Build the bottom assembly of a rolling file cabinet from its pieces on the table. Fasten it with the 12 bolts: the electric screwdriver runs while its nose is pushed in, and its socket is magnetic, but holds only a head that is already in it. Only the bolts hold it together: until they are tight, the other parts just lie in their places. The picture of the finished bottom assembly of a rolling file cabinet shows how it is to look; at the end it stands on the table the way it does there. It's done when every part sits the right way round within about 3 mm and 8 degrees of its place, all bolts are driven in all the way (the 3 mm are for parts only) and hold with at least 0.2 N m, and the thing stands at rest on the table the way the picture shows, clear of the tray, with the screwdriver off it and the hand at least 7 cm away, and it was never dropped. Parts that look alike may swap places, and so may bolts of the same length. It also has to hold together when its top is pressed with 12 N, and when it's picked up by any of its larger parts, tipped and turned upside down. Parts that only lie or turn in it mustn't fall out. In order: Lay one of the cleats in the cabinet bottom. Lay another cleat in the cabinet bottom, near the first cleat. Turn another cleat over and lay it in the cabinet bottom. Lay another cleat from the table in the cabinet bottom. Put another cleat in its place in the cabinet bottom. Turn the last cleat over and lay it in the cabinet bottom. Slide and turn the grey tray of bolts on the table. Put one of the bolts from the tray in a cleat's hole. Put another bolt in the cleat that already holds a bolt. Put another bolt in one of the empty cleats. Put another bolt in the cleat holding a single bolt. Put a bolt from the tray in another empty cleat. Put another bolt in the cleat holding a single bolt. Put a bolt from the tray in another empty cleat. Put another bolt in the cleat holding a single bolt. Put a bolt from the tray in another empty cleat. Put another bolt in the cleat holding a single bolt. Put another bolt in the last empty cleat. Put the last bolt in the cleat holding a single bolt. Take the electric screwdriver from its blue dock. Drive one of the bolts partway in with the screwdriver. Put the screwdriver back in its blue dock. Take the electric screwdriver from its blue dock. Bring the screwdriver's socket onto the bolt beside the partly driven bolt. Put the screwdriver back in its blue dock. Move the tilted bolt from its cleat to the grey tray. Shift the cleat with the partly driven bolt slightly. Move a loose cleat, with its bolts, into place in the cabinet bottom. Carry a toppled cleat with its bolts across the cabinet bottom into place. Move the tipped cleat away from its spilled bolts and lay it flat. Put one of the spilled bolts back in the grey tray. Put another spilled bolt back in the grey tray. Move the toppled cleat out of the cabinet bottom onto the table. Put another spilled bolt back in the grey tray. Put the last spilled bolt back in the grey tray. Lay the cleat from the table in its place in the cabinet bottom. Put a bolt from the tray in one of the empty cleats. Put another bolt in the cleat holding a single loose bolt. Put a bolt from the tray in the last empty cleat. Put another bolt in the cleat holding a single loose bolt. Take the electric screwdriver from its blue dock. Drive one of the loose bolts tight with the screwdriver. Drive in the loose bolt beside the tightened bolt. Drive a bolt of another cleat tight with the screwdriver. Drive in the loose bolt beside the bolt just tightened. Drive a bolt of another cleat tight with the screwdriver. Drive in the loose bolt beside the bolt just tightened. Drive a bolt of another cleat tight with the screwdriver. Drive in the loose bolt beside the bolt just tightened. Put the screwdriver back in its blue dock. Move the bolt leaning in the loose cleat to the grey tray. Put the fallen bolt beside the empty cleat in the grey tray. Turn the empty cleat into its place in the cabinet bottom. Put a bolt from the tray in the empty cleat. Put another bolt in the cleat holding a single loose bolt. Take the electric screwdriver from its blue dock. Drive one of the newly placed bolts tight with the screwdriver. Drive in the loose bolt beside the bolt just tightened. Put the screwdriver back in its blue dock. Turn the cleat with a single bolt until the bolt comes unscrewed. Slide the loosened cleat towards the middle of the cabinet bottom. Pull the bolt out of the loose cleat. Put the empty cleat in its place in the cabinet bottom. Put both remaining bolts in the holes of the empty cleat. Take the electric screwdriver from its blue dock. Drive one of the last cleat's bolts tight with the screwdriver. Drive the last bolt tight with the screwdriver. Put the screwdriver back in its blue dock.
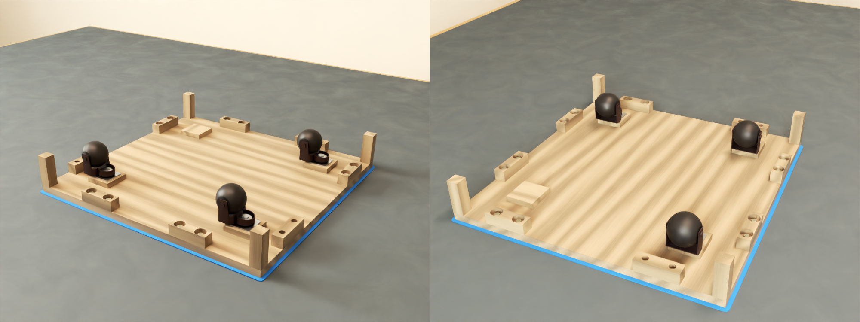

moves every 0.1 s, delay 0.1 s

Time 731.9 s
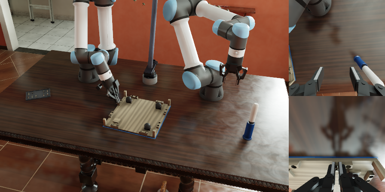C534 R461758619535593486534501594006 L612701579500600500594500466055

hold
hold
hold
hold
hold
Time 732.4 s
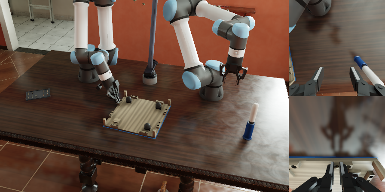C534 R461758619535593486534501594011 L612701579500600500594500466055

hold
hold
hold
hold
hold
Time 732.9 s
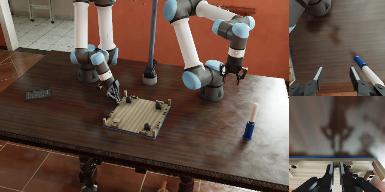C534 R461758619535593486534501594011 L612701579500600500594500466055

hold
hold
hold
hold
hold
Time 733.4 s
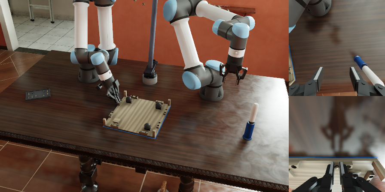C534 R461758619535593486534501594011 L612701579500600500594500466055

hold
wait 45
R500497501
R499492501
R496485502501502502500
R490480505502504505515
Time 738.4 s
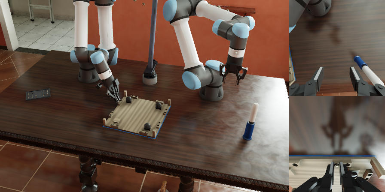C534 R460755620534593486535501594011 L612701579500600501594500466055

R481480509503505508500
R473483513504507510500
R463487517506509512500
R456493521507510513500
R451498522508510513500
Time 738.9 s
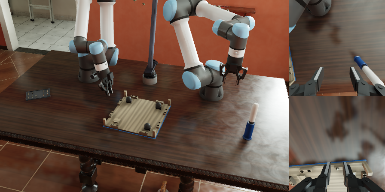C534 R444747628516598490548501588026 L612701579500600501594500466055

R450500523508510514500
R450501523509510514500
R451501523510510513500
R449500524510511513500
R448500525510511513500
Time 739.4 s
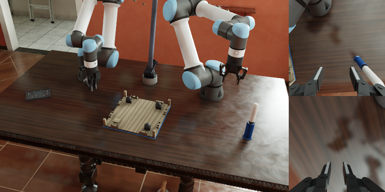C534 R417747640493600505564500577026 L612701579500600500594500466055

R449501524511510513500
R449501521512510512500
R448501515512510512500
R447501508512511511500
R447501500513511511500
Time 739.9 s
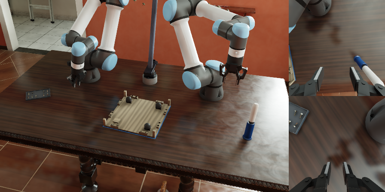C534 R393748649479595525576500565026 L612701579500600500594500466055

R447501493513510511500
R446502491513510510500
R446503491513510509500
R446503491513510509500
R446502490513509509500
